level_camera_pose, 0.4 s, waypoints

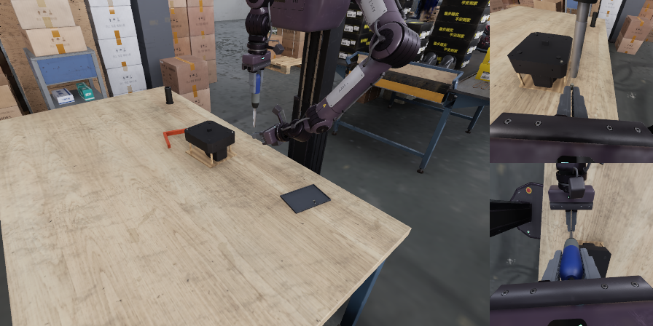R 43 324 972, -1 100 0, -58 0 -81, 30. L 49 512 966, -69 41 60, 65 -1 76, 2. Base. Camera 1394, 1 55 83, 100 -1 0
R511581493499600500442500419030 L512628491431541560565499576002 B500500500

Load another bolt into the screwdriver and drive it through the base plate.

R511581493499600500442499419000 L512628491431541560565499576000
